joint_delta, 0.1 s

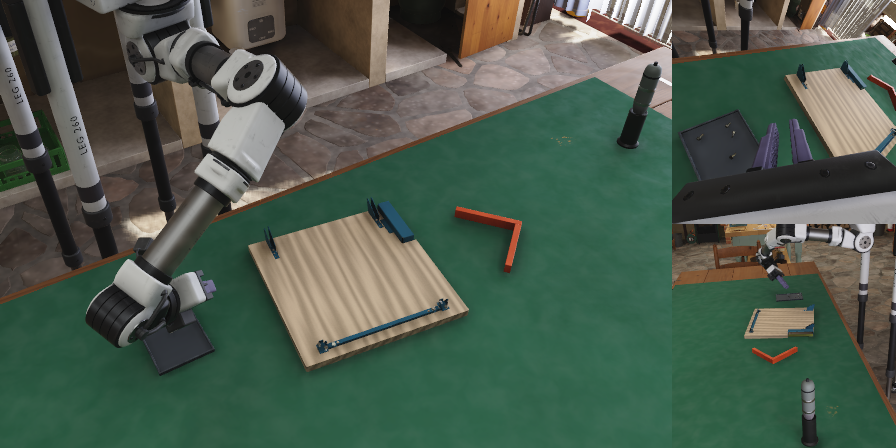R joints 4 105 121 93 57 109 122, 561 -204 91, -30 74 -60, 58 64 50, 17. Torso joints 609. Base. Camera 1219 -586 896, -51 54 -67, 73 69 0

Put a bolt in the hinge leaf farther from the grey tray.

R555488508477468523632500 T499
